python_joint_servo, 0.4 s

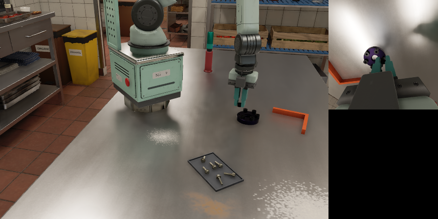R joints 32 48 -23 127 66 18 35, 227 -318 833, 0 0 -100, -53 85 0, 15. Camera -540 -1012 1318, 47 76 -46, 85 -53 0
arm.servo_j([0.558, 0.836, -0.397, 2.218, 1.157, 0.313, 0.614])
arm.gripper.move(0.015)

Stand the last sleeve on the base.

arm.servo_j([0.614, 0.904, -0.300, 2.177, 1.235, 0.254, 0.547])
arm.gripper.move(0.000)
